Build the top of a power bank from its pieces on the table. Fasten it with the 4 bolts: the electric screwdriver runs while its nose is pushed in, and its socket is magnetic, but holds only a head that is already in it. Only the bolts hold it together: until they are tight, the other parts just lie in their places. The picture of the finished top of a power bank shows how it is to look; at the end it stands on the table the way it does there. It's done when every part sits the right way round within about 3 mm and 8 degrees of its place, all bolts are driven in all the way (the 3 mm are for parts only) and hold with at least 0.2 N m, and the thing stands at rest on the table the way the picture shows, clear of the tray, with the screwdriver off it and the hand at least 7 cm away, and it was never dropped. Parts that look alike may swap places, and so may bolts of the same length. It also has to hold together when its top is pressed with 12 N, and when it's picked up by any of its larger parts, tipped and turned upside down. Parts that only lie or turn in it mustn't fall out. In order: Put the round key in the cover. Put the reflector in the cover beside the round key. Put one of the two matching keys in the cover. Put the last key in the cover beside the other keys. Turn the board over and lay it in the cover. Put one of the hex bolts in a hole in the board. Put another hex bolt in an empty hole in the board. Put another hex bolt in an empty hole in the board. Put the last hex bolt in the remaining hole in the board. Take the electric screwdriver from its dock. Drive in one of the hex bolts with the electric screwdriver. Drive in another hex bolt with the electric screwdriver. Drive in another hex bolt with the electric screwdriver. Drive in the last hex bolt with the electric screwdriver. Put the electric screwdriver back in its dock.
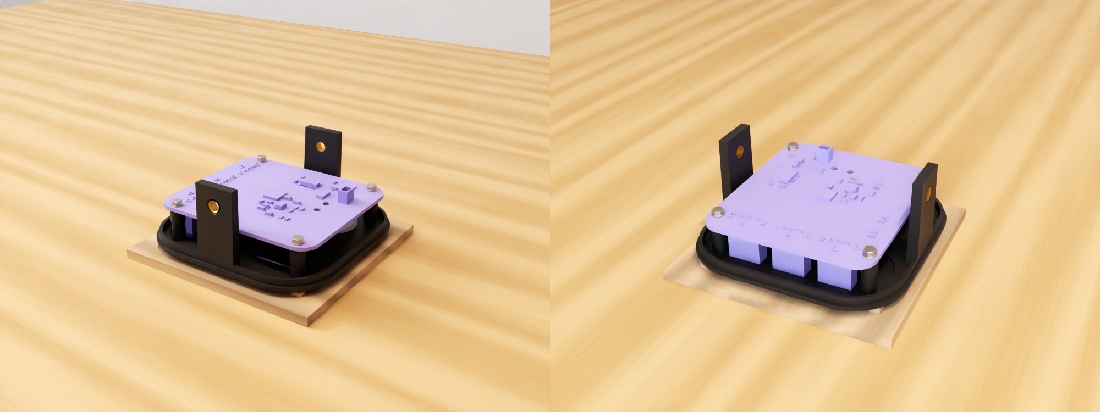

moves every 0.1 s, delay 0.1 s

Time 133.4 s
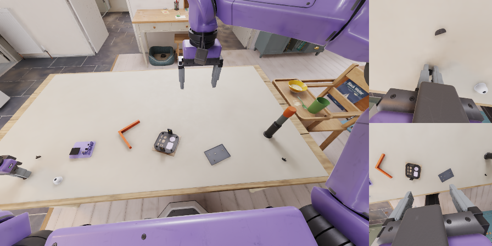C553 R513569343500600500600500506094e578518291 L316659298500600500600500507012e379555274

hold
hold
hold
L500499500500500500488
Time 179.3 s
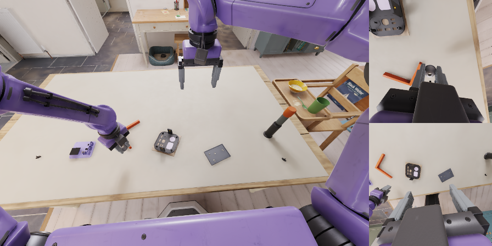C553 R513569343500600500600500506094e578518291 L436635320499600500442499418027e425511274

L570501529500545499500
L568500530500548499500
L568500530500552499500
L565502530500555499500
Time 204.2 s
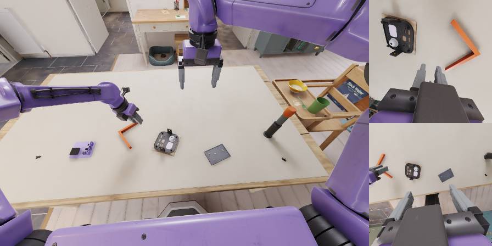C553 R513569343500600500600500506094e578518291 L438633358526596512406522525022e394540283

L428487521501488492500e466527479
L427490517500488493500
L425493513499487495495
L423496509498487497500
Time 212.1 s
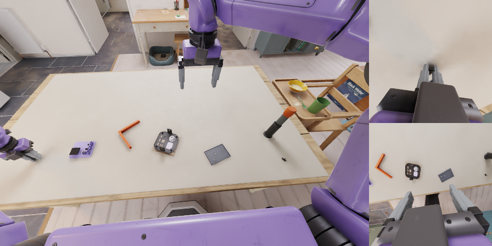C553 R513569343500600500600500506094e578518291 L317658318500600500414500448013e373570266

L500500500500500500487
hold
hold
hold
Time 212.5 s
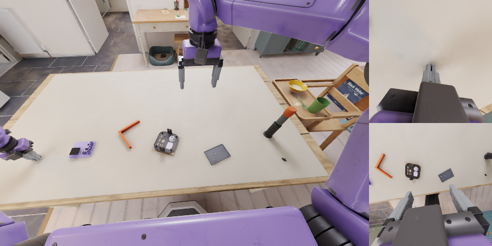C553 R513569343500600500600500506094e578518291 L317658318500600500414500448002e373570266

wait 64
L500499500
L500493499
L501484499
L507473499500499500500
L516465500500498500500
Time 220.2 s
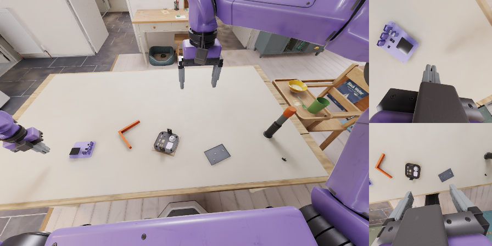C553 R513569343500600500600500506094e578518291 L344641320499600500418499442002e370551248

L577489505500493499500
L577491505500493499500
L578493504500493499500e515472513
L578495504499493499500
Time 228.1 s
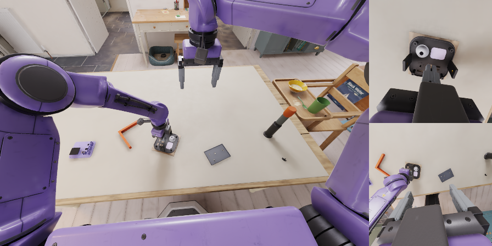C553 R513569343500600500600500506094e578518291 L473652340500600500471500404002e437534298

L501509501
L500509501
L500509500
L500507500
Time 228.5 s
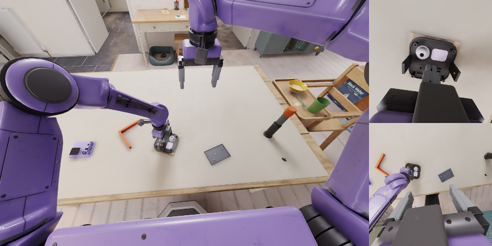C553 R513569343500600500600500506094e578518291 L474654340500600500471500404002e438536299

L500506500
hold
L500503500
L500503499
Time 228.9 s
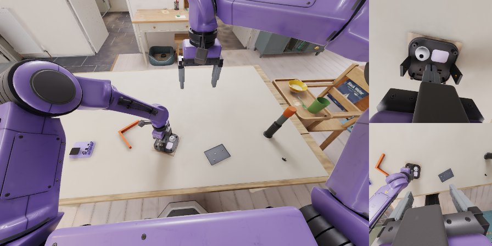C553 R513569343500600500600500506094e578518291 L474656340500600500471500404002e438537299

L500503500
hold
L500502500
hold
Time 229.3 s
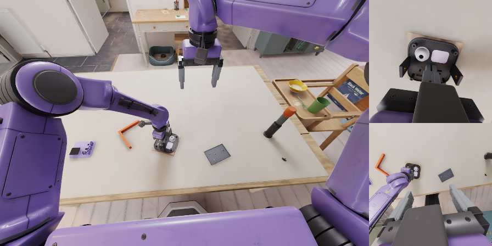C553 R513569343500600500600500506094e578518291 L474656340500600500471500404002e438537300

hold
hold
L500501500
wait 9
Le508497499
hold
hold
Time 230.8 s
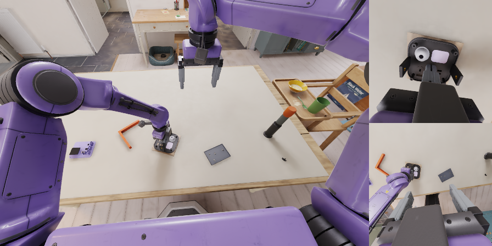C553 R513569343500600500600500506094e578518291 L474657340500600500471500404002e440537299

hold
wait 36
L499501500
hold
L499501500500500500514
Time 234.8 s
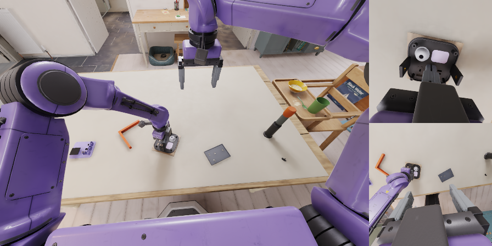C553 R513569343500600500600500506094e578518291 L474657340500600500471500404002e440537299

L499501500500500500508
hold
hold
hold
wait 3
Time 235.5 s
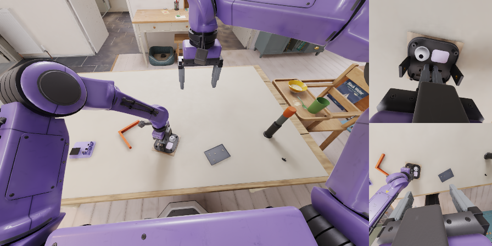C553 R513569343500600500600500506094e578518291 L473657340500600500471500404009e440537299

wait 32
L500497499
L500489499
L500477499
L500461498
L500447498
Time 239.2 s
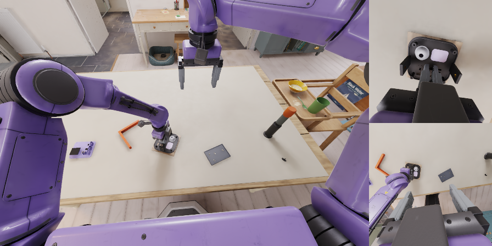C553 R513569343500600500600500506094e578518291 L473655340500600500471500404009e440535298

L501438499
L501439501
L501449502
L500463502
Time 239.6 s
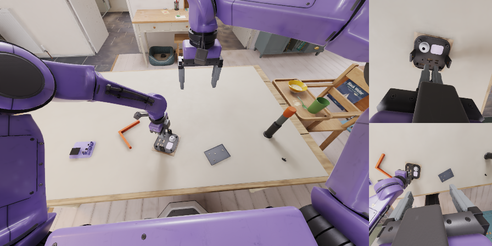C553 R513569343500600500600500506094e578518291 L474636340500600500471501404009e435524290

hold
hold
hold
L500499500
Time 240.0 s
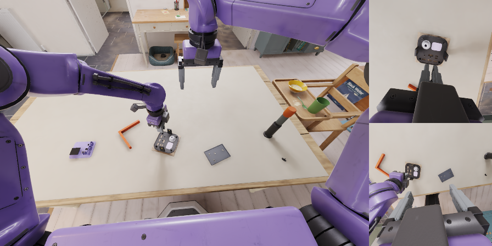C553 R513569343500600500600500506094e578518291 L474629340500600500471500404009e434522289

hold
hold
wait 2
B492500500
B477500500
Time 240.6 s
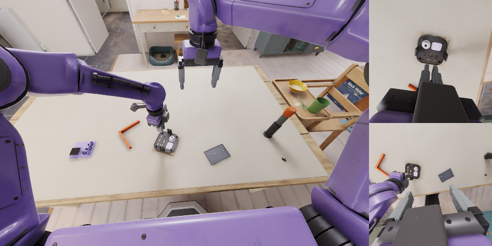C553 R513569343500600500600500506094e578518290 L474629340500600500471500404009e434521288

B460500499
L501496495 B449500499
R502496492 B444500499
B447500499
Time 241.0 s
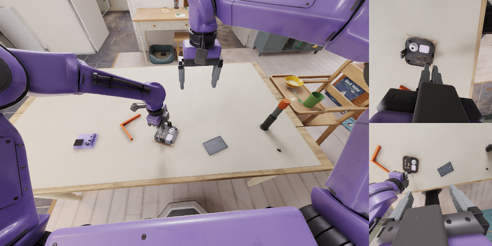C553 R513569343500600500600500506094e578518294 L474629340500600500471500404009e434522291

B457500499
B473500499
R498502505 L499502504 B489500504
R493502505499499500500 L493502502499499500500 B499500516
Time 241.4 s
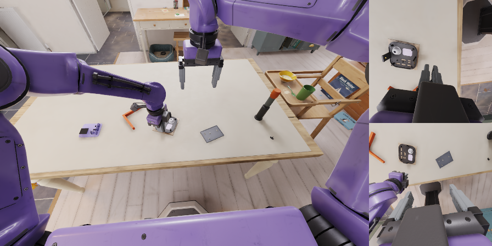C552 R513568343500600501600500506094e578518292 L474629341500600500471500404009e434522290

R483502505499496500500 L484502499499496500500 B502500533
R473501503500494500500 L474501494500494499500 B501500541
R471499499500494500500 L473500491500494499500 B500500535
R485498497501497500500 L486498494501497499500 B500500518
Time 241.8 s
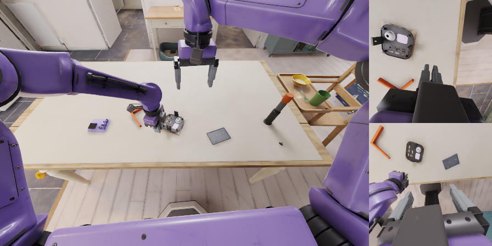C553 R507569343500600500599500511094e574518292 L469629339501600500475500403009e431520286

R507499498500501500500 L507499500500501500500
R524501500500505500500 L523500506500504501500
R527501501500505501500 L526500507499505501500
R519500499500504500500 L518500505500504501500
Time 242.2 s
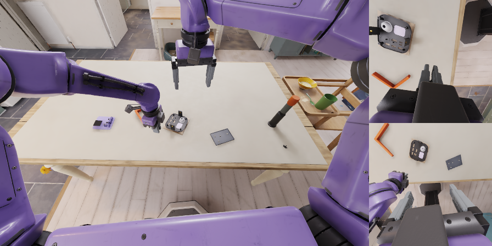C553 R509569343500600500600500509094e574518292 L470629339501600500474500403009e431520287

R508499498 L508500502500503500500
hold
R501500500500501500500 L501500500
hold
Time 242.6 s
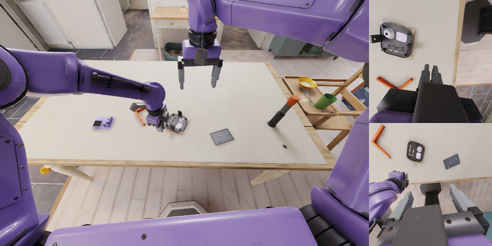C553 R512569343500600500600500507094e578518291 L474629340500600500471500404009e434522289

hold
hold
hold
hold
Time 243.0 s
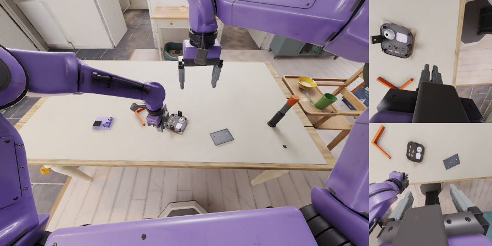C553 R513569343499600500600501506094e578518291 L474629340500600500471500404009e434522288

hold
hold
hold
hold
hold
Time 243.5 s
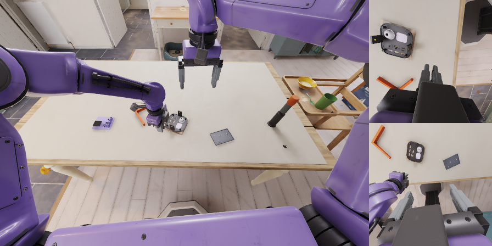C553 R512569343499600500600501506094e578518291 L474629340500600500471500404009e434522288

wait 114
R502502503501500500497
R505506510504500499500
R511512520507500497492
R519518532512500495500
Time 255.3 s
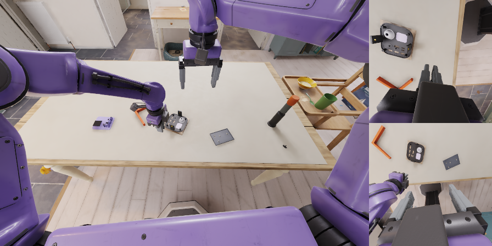C553 R513570344500600502600500506086e579519291 L474629340500600500471500404009e434522288

R528524543517499494492
R537527552522498492500
R545527556525497491492
R553524556528496489500
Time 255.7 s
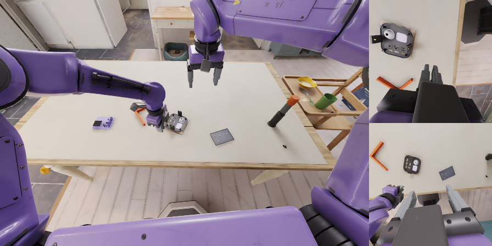C553 R520575354505599515600494507078e581520292 L474629340500600500471500404009e434522288

R558521554530494487492
R562518551532492485500
R565517548533490483490
R567516543533488480500
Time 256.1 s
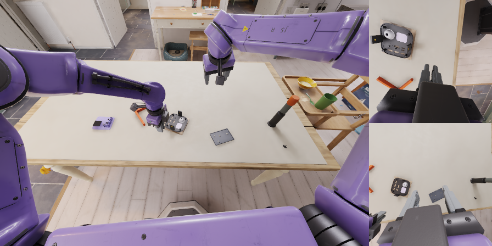C553 R538583373517587547597477508052e590523290 L474629340500600500471500404009e434522288

R568518537531485477489
R567521530529481473500
R565527522524478469490
R563534512519474466500
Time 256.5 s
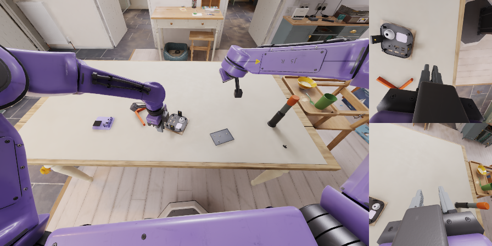C553 R556588383525566571589456510041e597524287 L474629340500600500471500404009e434522288

R559540503512472465491
R553545493505470465500e533519484
R549548484499470467492
R547551477493470469500
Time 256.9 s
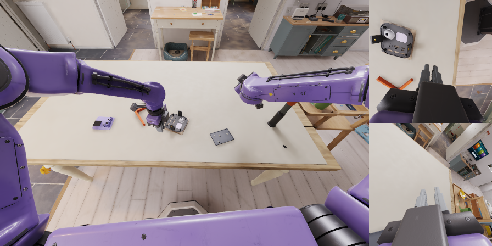C553 R576600385521544587560424524014e608530281 L474629340500600500471500404009e434522288

R546552472488471471500
R546553470483471473500e514499479
R545553467479472475500
R546551463476473477500e493483490
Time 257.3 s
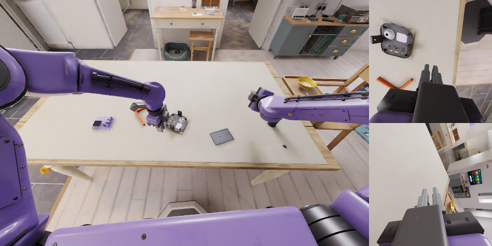C553 R588613379510548587529415544014e614532276 L473629340500600500471500404009e434521288

R548549458474474479503
R550546454471475481500
R551544450469476483495
R552540448466477485500
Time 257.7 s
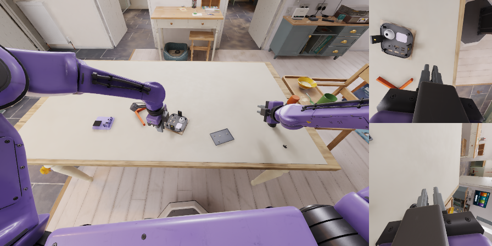C553 R604630366500570571491429570013e612527273 L474629340500600500471500404009e434521288

R551536444465478487500
R551532440463479488500
R549527437463481490500
R547522437463482492500
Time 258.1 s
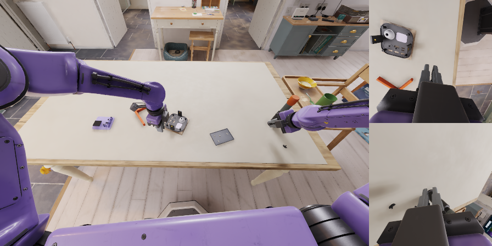C553 R617640352497588547468455583012e609525275 L473629340500600500471500404009e434521288

R542519443465485494500
R535518454470488495500
R526519467477492497500
R515521481486495498500
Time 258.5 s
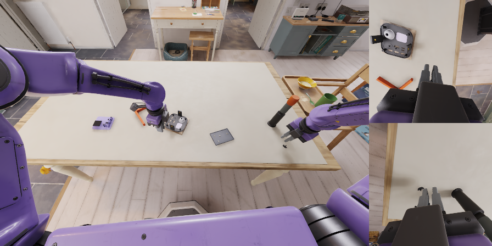C553 R631647333499600509450492586012e607528281 L473629340500600500471500404009e434521288

R506519491
hold
R500507499
hold
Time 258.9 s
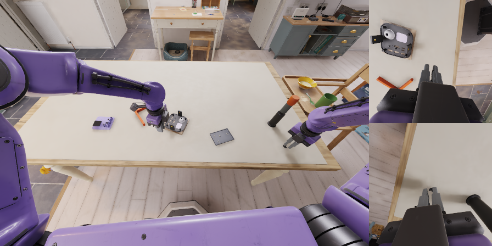C553 R634652329500600500447500585012e607531284 L473629340500600500471500404009e434521288

hold
hold
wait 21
R499502501
R499504502499500500500
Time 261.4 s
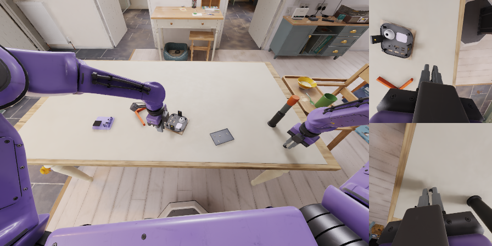C553 R634653329500600500447500585012e607532284 L473629340500600500471500404009e434521288

R499506502
R500507502
R500508501
R499508501
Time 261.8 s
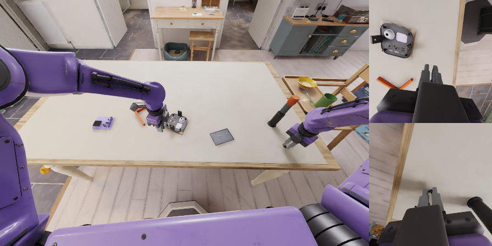C553 R634654330500600499447501585012e607533285 L473629340500600500471500404009e434521288

R500508500
R500507501
R501507500
R500507500
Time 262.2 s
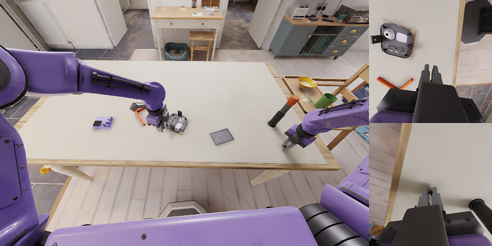C553 R634657330500600499447501585012e608535287 L473629340500600500471500404009e434521288

R500506500
R499505500
R499505500
R499505500
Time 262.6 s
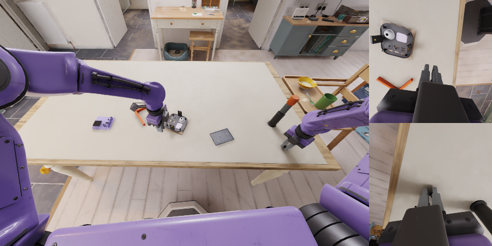C553 R634659330500600499447501585012e608536287 L473629340500600500471500404009e434521288

R500505500
R500505500
R500500500
hold
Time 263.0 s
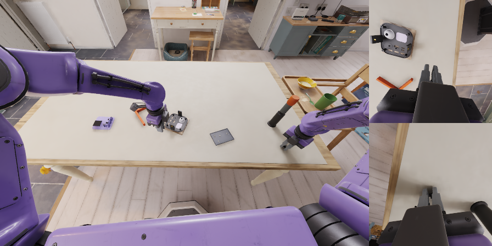C553 R634659330500600499447501585012e609537288 L474629340500600500471500404009e434522289

hold
hold
hold
hold
hold
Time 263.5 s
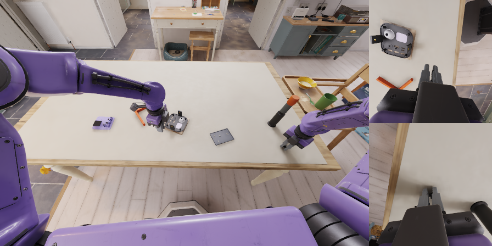C553 R634659330500600499447501585012e608537287 L474629340500600500471500404009e434521288

hold
hold
hold
R500499500
R500498500
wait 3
R499499500500500500488
